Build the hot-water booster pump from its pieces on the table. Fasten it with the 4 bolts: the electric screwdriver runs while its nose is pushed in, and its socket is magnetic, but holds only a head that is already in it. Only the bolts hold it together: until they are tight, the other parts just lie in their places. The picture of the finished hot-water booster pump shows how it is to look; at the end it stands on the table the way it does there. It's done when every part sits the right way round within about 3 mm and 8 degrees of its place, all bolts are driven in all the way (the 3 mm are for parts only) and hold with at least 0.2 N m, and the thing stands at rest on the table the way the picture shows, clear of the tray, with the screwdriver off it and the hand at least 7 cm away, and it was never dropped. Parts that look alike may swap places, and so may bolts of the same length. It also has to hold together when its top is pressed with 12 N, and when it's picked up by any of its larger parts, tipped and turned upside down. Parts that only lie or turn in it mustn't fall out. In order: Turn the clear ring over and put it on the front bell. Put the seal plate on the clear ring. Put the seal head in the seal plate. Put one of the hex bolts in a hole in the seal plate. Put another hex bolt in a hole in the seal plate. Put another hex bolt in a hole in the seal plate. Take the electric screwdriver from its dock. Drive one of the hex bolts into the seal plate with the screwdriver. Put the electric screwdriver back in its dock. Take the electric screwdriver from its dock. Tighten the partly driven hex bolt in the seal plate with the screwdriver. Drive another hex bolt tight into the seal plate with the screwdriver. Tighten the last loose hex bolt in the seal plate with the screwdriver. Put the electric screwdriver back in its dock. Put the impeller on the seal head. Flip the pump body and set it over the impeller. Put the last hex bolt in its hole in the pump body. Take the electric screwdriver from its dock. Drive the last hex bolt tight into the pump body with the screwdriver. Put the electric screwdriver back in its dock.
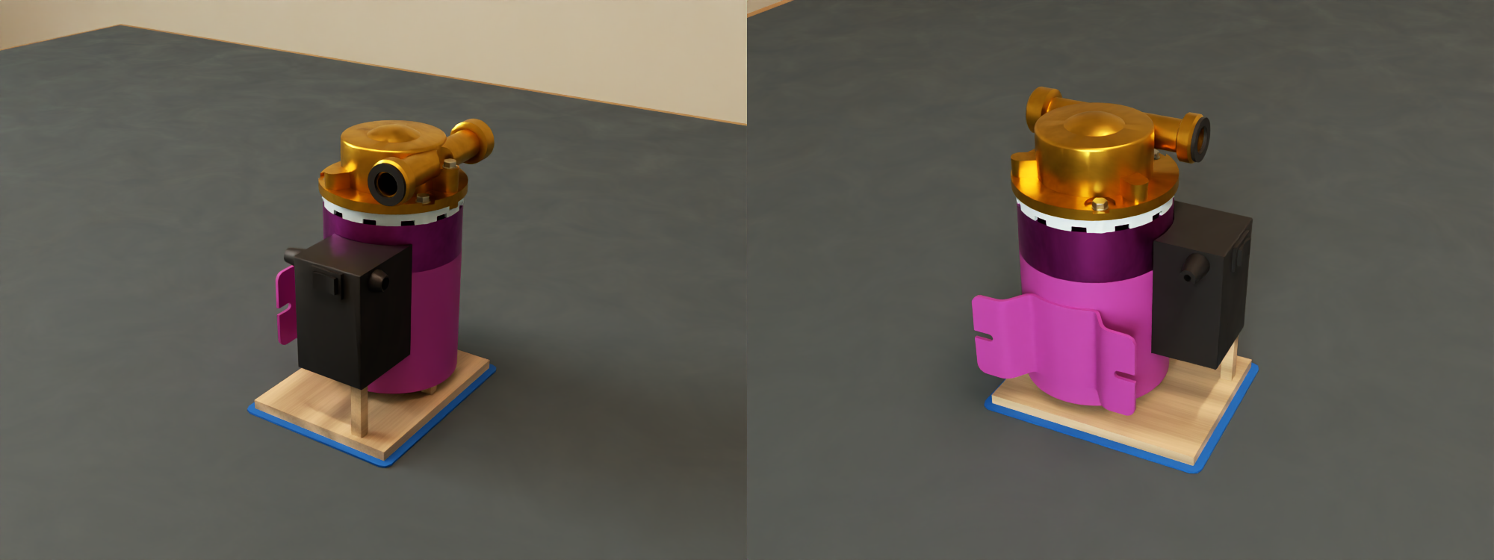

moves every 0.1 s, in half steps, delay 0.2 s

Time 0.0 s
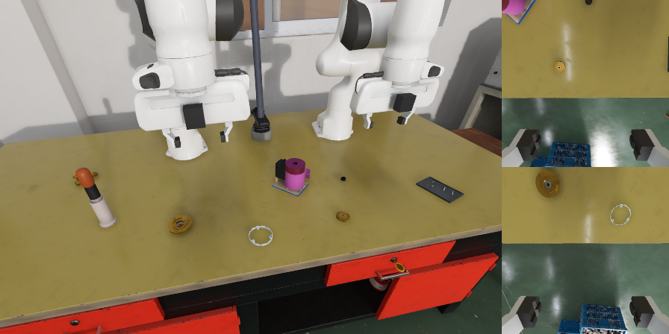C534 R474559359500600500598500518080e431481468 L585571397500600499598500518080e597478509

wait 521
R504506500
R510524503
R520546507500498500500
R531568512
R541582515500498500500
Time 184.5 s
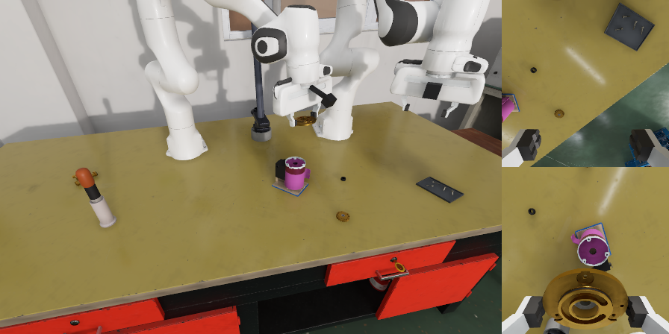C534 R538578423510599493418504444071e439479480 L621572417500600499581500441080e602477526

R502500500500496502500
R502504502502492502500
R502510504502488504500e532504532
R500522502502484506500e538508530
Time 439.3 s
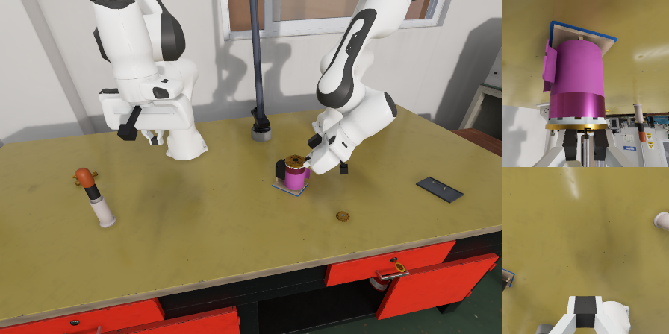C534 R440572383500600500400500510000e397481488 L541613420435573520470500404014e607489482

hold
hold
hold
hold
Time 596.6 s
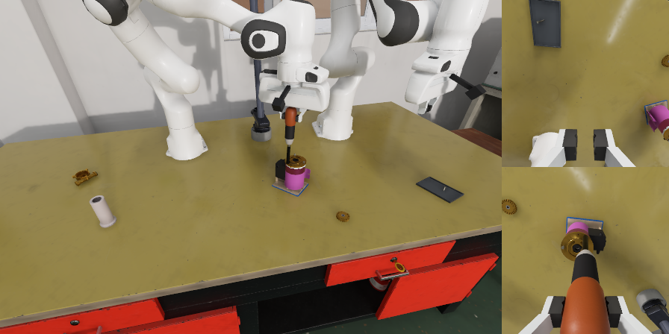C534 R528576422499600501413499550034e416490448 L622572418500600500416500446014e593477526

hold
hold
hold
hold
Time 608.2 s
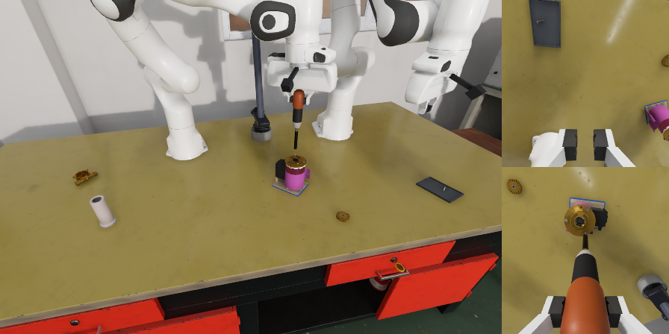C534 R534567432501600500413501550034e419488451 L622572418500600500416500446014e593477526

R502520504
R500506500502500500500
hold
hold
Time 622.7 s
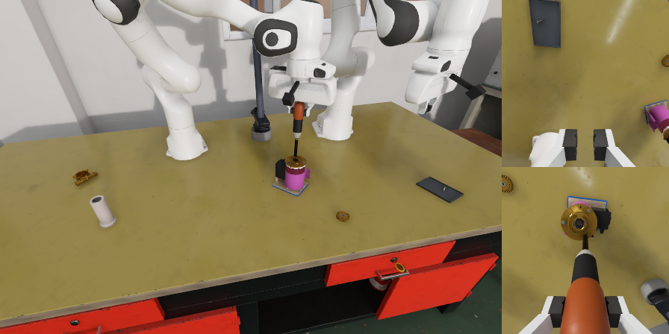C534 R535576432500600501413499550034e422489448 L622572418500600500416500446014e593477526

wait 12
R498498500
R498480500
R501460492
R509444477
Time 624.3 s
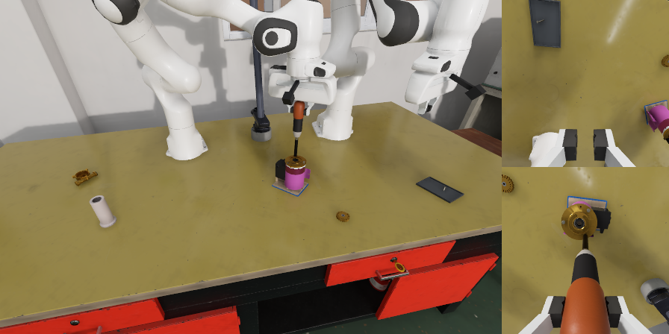C534 R535574432500600501413500550034e421489449 L622572418500600500416500446014e593477526

R519446455
R526464436
R521494451
R511516477
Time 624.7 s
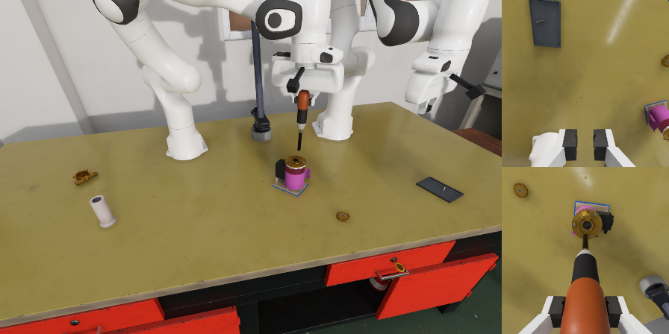C534 R539565423499600501413499550034e423490448 L622572418500600500416500446014e593477526

R504518496
hold
hold
hold
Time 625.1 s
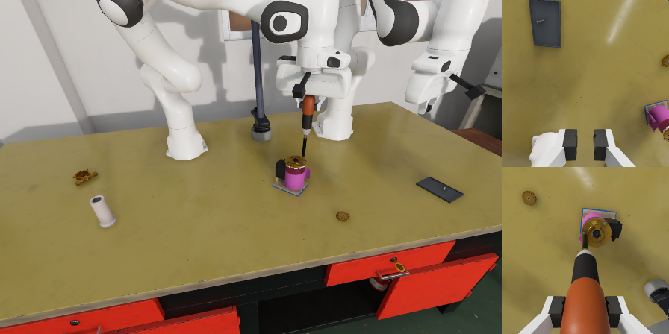C534 R540567420500600501413499550034e425491447 L622572418500600500416500446014e593477526

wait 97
R502506500
R504520498e501510486
R504528498502500498500
R500522498
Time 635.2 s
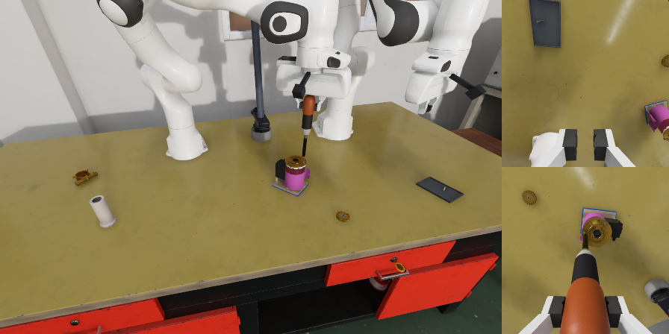C534 R540568420500600501413499550034e426492445 L622572418500600500416500446014e593477526

hold
hold
hold
hold
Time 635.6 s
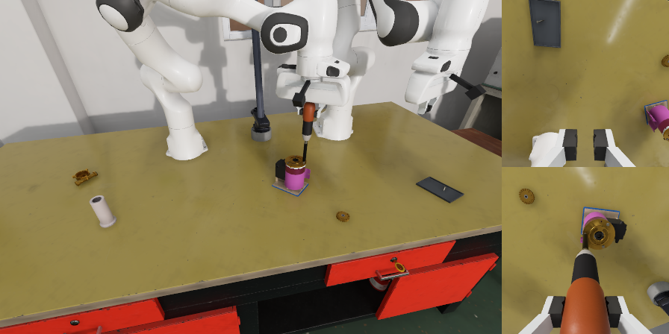C534 R540572420501600501413500550034e426493444 L622572418500600500416500446014e593477526

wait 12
R500500500
R500508500
R500514500
R500518500
R500520500
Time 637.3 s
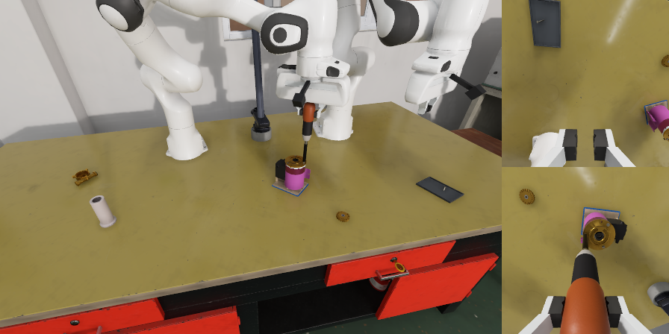C534 R540573420500600501413500550034e426493444 L622572418500600500416500446014e593477526

R500518500
R498514500
R498512500
hold
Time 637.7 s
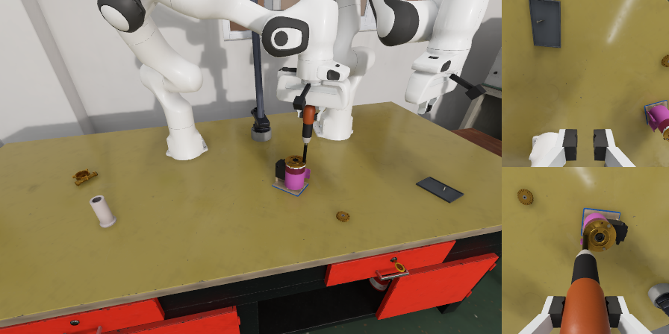C534 R541575420500600501413499550034e427493443 L622572418500600500416500446014e593477526

hold
hold
hold
hold
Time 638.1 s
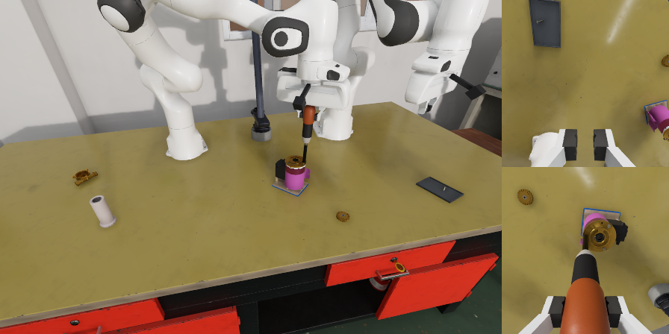C534 R541575420500600501413499550034e427493443 L622572418500600500416500446014e593477526

R498512500
hold
hold
hold
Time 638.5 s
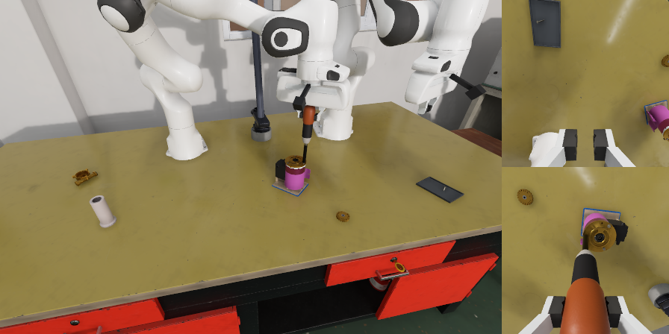C534 R541575420500600501413499550034e427493443 L622572418500600500416500446014e593477526

hold
R500512500
hold
R498512500
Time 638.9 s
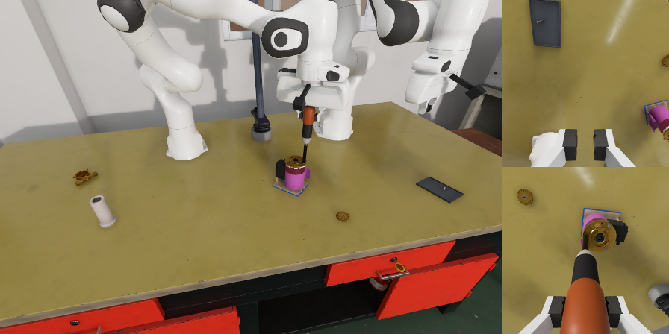C534 R541575420500600501413499550034e427493443 L622572418500600500416500446014e593477526

hold
hold
hold
hold
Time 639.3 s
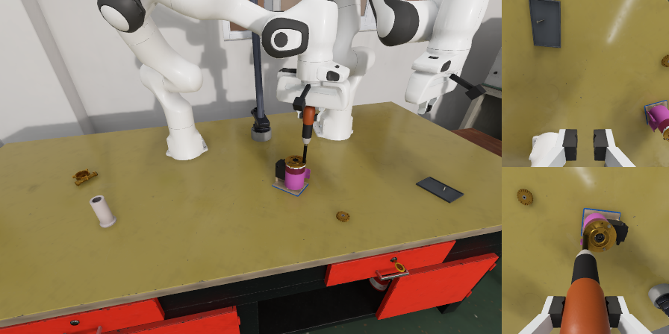C534 R541575420500600501413499550034e427493443 L622572418500600500416500446014e593477526

R500512500
hold
R498512500
R498512500
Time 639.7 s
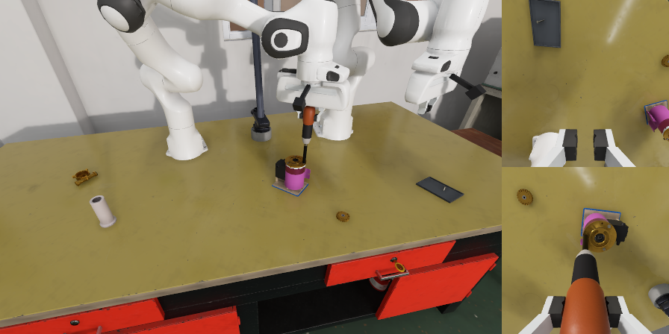C534 R541575420500600501413499550034e427493443 L622572418500600500416500446014e593477526

hold
hold
hold
hold
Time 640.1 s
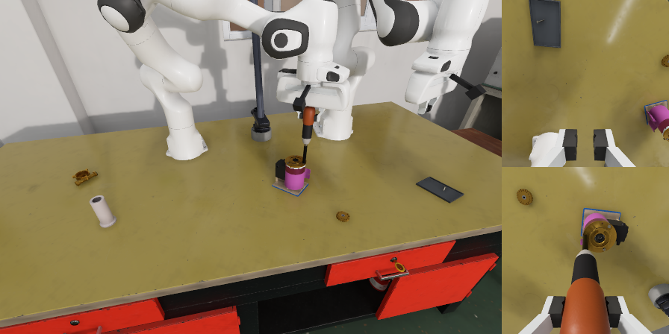C534 R541575420500600501413499550034e427493443 L622572418500600500416500446014e593477526

R498512500
hold
hold
hold
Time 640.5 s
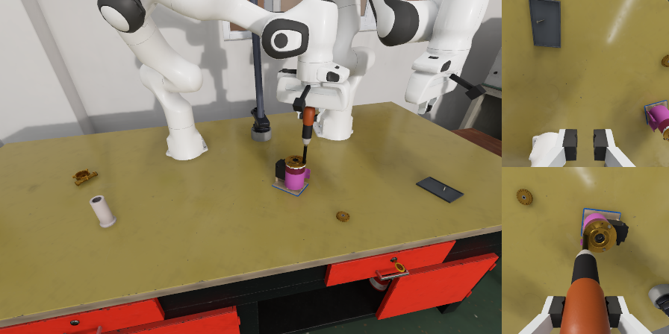C534 R541576420500600501413499550034e427493443 L622572418500600500416500446014e593477526

hold
R500512500
hold
hold
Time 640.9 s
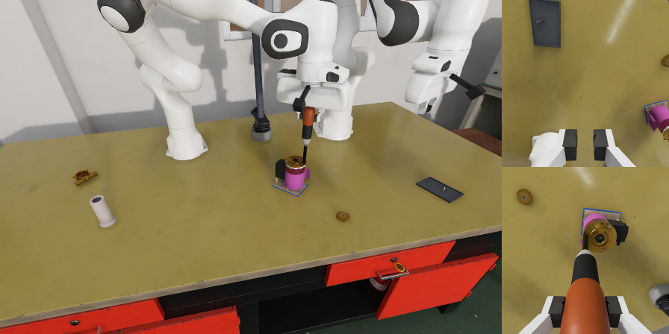C534 R541576420500600501413499550034e427493443 L622572418500600500416500446014e593477526

R498512500
hold
hold
hold
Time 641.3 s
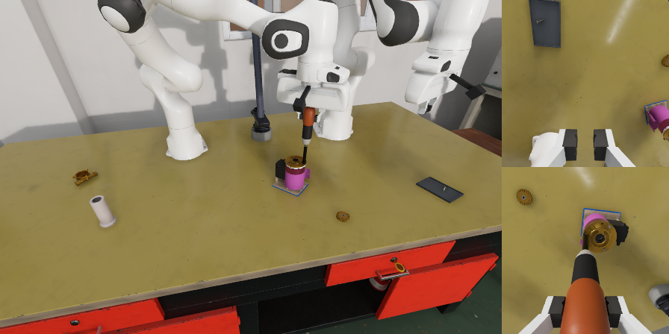C534 R541576420500600501413499550034e427493443 L622572418500600500416500446014e593477526

hold
hold
hold
hold
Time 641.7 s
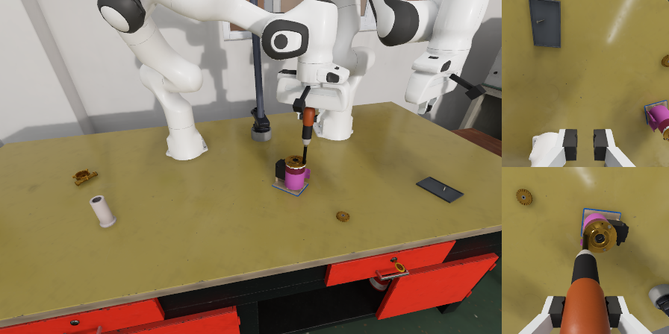C534 R541576420500600502413499550034e427493443 L622572418500600500416500446014e593477526

R498512500
hold
hold
hold
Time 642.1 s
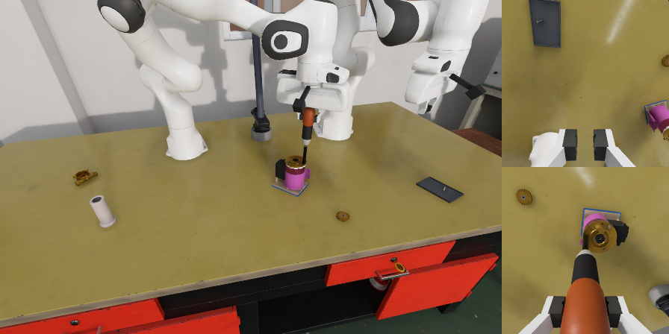C534 R541576420500600502413499550034e427493443 L622572418500600500416500446014e593477526

R500512500
hold
hold
hold
